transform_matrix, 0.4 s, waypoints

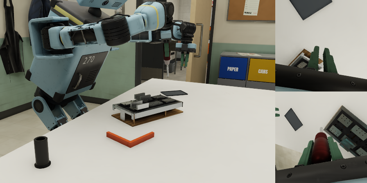R 496 54 295, 1 33 -94, 34 -89 -31, 33. L 534 295 206, 0 -18 -98, 100 0 0, 12. Base. Camera 851 -1163 422, -37 89 -25, 92 39 2
right matrix: 0.942 0.336 0.008 0.496 0.315 -0.891 0.328 0.054 0.117 -0.306 -0.945 0.295; gripper: 0.033
left matrix: -0.001 1.000 0.004 0.534 0.983 0.002 -0.184 0.295 -0.184 0.003 -0.983 0.206; gripper: 0.012
base: 0.000 0.000 0.000

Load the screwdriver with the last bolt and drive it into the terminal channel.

right matrix: 0.942 0.335 0.000 0.433 0.334 -0.940 0.073 -0.002 0.024 -0.069 -0.997 0.266; gripper: 0.000
left matrix: 0.006 1.000 0.000 0.516 1.000 -0.006 -0.010 0.296 -0.009 0.000 -1.000 0.202
